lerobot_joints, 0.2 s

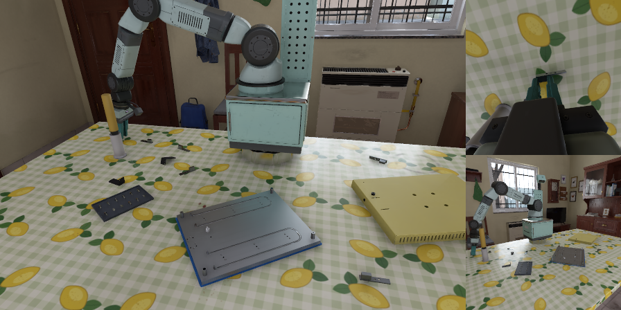R joints 80 63 -13 90 33 19 -23, 15 -605 793, 0 -21 -98, -100 3 0, 17. Camera 1001 154 1282, -85 -25 -46, -26 96 -4
{"j1.pos": 79.6, "j2.pos": 62.9, "j3.pos": -13.0, "j4.pos": 89.6, "j5.pos": 32.7, "j6.pos": 18.8, "j7.pos": -22.8, "grip.pos": 18}

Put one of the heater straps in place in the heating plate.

{"j1.pos": 78.2, "j2.pos": 58.4, "j3.pos": -15.0, "j4.pos": 91.6, "j5.pos": 31.8, "j6.pos": 21.7, "j7.pos": -21.7, "grip.pos": 0}
